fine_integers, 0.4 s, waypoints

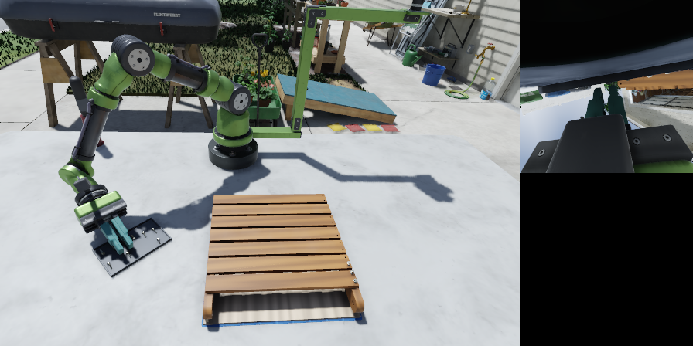R 409 -240 31, 68 61 -42, -67 74 0, 11. Camera 838 10 551, -80 8 -60, 7 100 5
40933,-24000,3136,-7306,18943,4675,1099

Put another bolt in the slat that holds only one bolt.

40991,-24019,2009,-7310,18970,4670,1099
